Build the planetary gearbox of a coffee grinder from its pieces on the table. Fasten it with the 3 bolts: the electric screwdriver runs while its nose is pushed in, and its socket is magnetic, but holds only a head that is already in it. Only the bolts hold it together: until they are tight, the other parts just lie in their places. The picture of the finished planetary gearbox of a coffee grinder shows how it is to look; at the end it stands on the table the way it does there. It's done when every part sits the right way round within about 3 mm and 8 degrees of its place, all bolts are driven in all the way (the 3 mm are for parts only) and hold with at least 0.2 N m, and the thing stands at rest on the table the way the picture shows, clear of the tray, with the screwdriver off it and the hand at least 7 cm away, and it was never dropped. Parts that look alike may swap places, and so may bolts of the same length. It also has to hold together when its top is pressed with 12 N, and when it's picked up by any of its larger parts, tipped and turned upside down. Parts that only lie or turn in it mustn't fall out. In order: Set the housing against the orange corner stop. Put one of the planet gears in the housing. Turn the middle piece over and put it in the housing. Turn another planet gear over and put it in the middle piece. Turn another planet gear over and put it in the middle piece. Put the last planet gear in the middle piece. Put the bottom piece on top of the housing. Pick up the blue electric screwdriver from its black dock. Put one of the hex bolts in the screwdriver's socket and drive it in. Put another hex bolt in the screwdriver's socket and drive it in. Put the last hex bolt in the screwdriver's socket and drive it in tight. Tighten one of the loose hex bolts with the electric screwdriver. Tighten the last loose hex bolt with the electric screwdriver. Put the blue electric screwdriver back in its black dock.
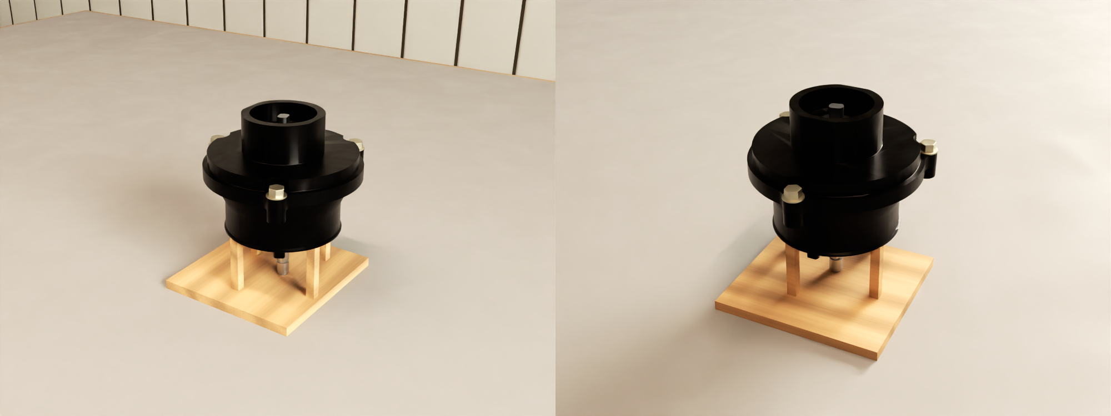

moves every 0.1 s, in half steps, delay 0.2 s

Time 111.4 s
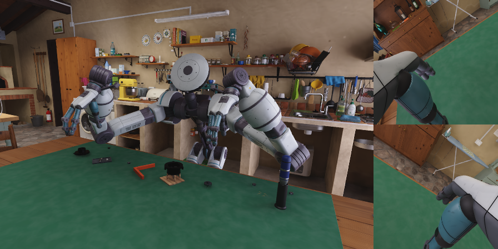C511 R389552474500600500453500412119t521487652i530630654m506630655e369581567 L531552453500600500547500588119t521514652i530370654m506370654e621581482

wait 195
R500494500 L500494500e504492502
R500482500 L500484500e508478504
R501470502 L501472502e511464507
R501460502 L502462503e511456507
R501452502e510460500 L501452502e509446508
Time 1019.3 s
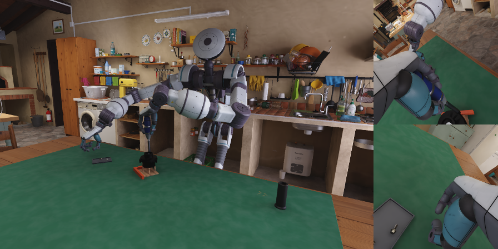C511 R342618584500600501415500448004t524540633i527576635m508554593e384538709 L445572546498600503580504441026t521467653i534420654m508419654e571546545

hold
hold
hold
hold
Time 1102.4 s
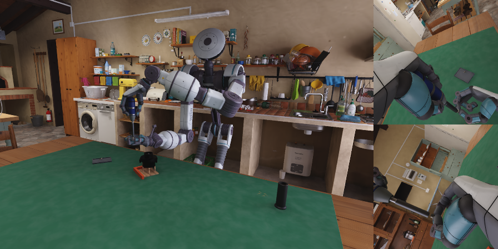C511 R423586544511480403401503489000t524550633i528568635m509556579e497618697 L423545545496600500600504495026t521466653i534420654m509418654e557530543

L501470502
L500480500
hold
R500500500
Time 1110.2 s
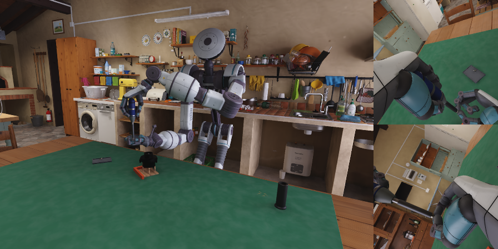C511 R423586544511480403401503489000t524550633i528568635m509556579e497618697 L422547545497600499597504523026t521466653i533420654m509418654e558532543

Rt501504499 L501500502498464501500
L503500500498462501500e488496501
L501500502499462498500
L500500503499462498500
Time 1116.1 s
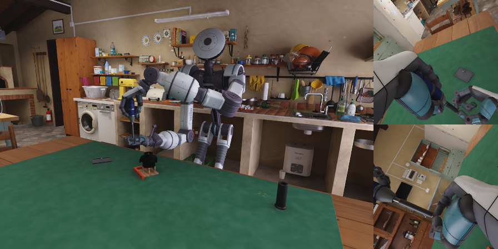C511 R423586544511480403401503489000t525547633i528571636m509555581e497618697 L422548546497600499600503495026t521466653i533420654m509418654e557530543

Rm500500507
Rm500499506
hold
hold
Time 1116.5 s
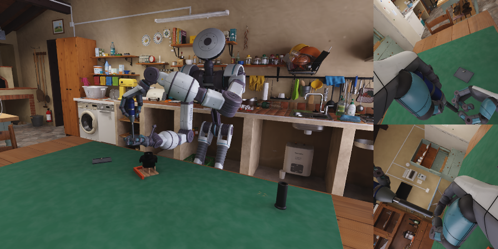C511 R423586544511480403401503489000t524546633i528571636m509555590e497618697 L422548545497600499600503495026t521466653i533420654m509418654e557530543

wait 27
Li499511497
hold
hold
hold
hold
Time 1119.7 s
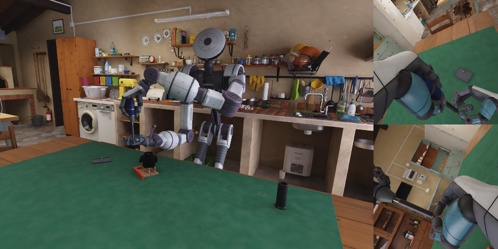C511 R423586544511480403401503489000t524546633i528571636m509554592e497618697 L422548545497600499600503495026t521466653i534420654m509418654e557530543

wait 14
Li498512496
hold
hold
hold
hold
hold
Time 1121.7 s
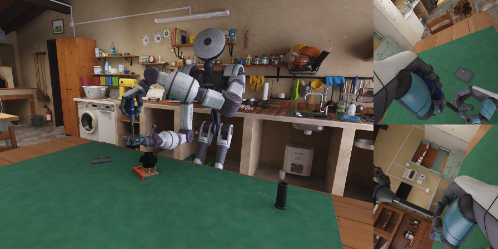C511 R423586544511480403401503489000t524546633i528571636m509554592e497618697 L422548545497600499600503495026t521466653i534420654m509418654e557530543

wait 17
Lt503473492
hold
hold
Lt502473491
hold
hold
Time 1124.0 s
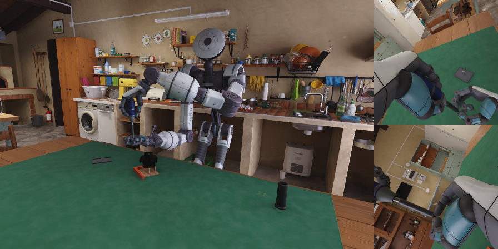C511 R423586544511480403401503489000t524546633i528571636m509554592e497618697 L422548545497600499600503495026t522466653i534420654m509419654e557530543

Li497511497
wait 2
Lm499515493
Li498512496
hold
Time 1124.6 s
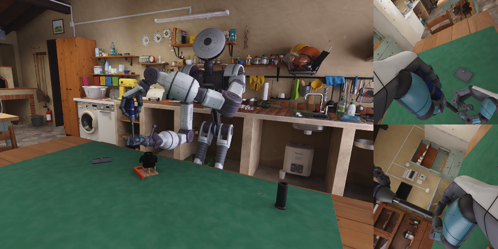C511 R423586544511480403401503489000t524546633i528571636m509554592e497618697 L422548545497600499600503495026t522466653i533420654m509418654e557530543

hold
Lm500515494
hold
hold
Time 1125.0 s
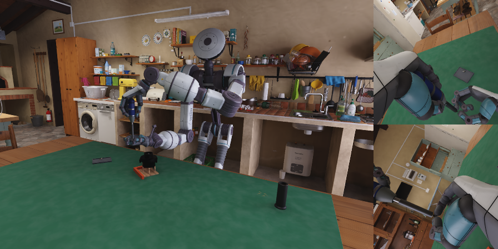C511 R423586544511480403401503489000t524546633i528571636m509554592e497618697 L422548545497600499600503495026t521466653i533420654m508419654e557530543

hold
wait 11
Lm499514494
hold
hold
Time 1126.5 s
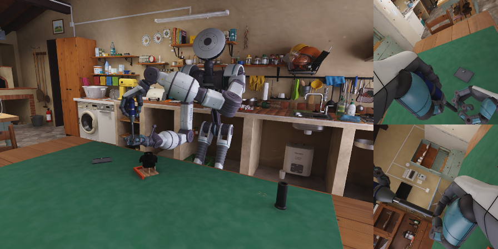C511 R423586544511480403401503489000t524546633i528571636m509554592e497618697 L422548545497600499600503495026t521466653i533420654m509419654e557530543

hold
Lt501473491
hold
hold
hold
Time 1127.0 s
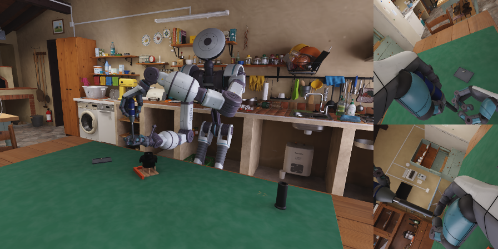C511 R423586544511480403401503489000t524546633i528571636m509554592e497618697 L422548545497600499600503495026t521466653i533420654m508419654e557530543

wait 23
Lt501473491
hold
hold
hold
hold
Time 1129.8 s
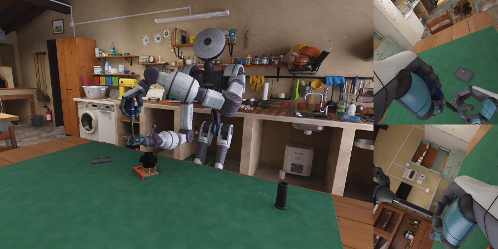C511 R423586544511480403401503489000t524546633i528571636m509554592e497618697 L422548545497600499600503495026t521466653i533420654m508419654e557530543

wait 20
Lm500514495
hold
hold
hold
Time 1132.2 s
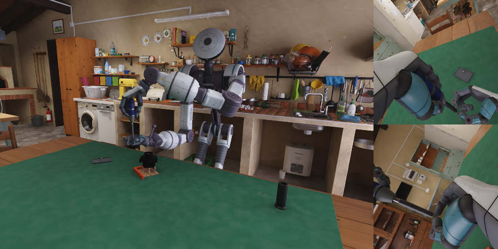C511 R423586544511480403401503489000t524546633i528571636m509554592e497618697 L422548545497600499600503495026t521466653i533420654m508419654e557530543

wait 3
Lm500515494
hold
R501500502 L501494502
L501490502
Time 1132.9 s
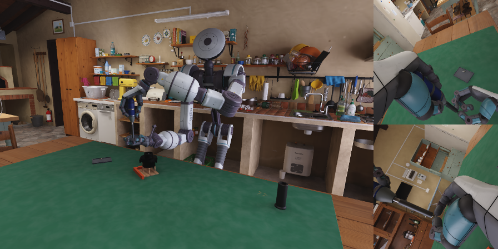C511 R423586544511480403401503489000t524546633i528571636m509554592e497618697 L422548545497600499600503495026t520466653i533420654m509418654e557530543

L502484499
L502478499
L500472500
L500466500
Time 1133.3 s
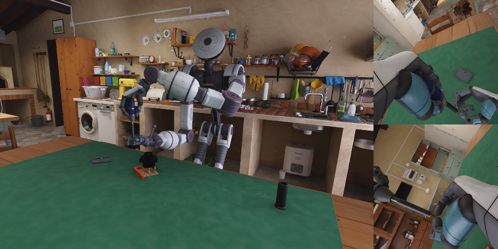C511 R423586544511480403401503489000t524546633i528571636m509554592e497618697 L422546545497600499600503495026t520466653i533420654m509418654e557530543

R500500500 L503454500500498500500
L509446495500492500500
R500500500 L520448490500486500500
R493502501503500500500t500497500i499503500 L533464484500478500500
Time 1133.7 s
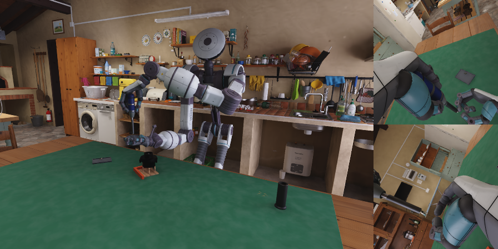C511 R423586544511480403401503489000t524546633i528571636m509554592e497618697 L422541545497600499600503496026t520466653i533420654m509418654e555526542

R479508499505500504500t500495500i499505500 L542484480500470500500e545490486
R460514498511502507500 L547496476500466500500
R440522498517502509500 L552502475500464500500
R425526498521502511500 L553504474500462500500t503473492
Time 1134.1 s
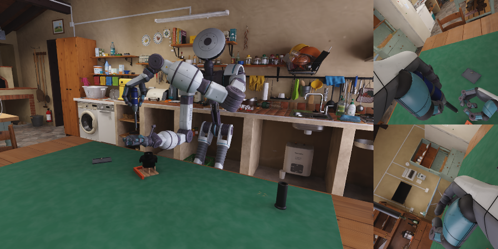C511 R421587544511482402401502489000t524543633i527573635m509554592e494618697 L428532542497600499599503512026t520466653i533420654m509418654e561522540

R415528495524502512500 L554504475500462500500
R417532494525502513500 L554504475500462500500
R421532493527502515500e377466517 L554504475499462498500
R430536491529500515500 L553504477499462498500t502472491
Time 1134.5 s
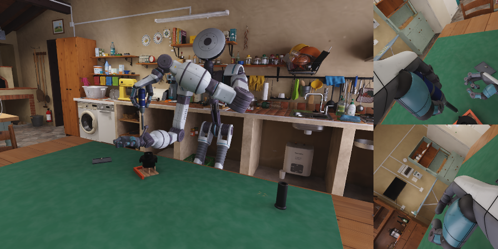C511 R406593543510496401401496490004t524541633i527576636m509554592e474616701 L440533536497600499592504538026t521466653i533420654m509418654e571524538

R436534486531498517500 L550500476500464500500
R444536483532498515500 L548506478500466500500e530498497
R450536481532496515500 L545514480499468498500
R454536483532494515500 L538530481500472497500
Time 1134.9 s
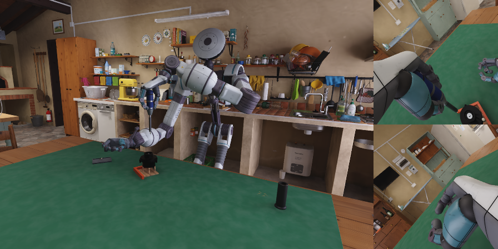C511 R391602541509517402402487488004t524541633i527576636m509554592e450608703 L451534531497600498578504563026t521466653i533420654m509419654e580525537

R456534486532494515500 L526556488500482497500
R459534486532492515500 L514576495499490498500
R462534487532490515500 L506588501e521542511
R463530488531488514500 L501584502
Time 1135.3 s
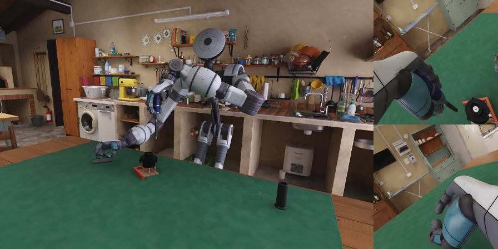C511 R381609538509537408404480483004t524541633i527576636m509554592e429596702 L458539527498600497565504576026t521466653i533420654m509418654e585528537

R467528490531488514500 L501570502
R468526492529486515500 L500550500
R471524495529486515500 L500530500
R472522496530484512500 L500514500
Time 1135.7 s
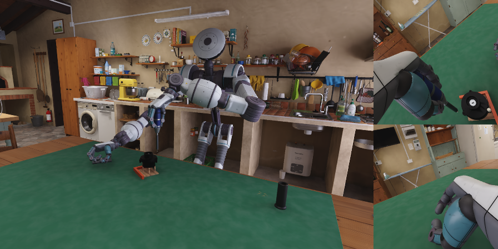C511 R373618535510558419408475471004t524541633i527576636m509554592e412582698 L459558527498600497563504578026t521466653i533420654m509419654e589537540

R475520497530482512500
R474516500528482514500
R478514502527480512500e453418466
R478512502527480512500
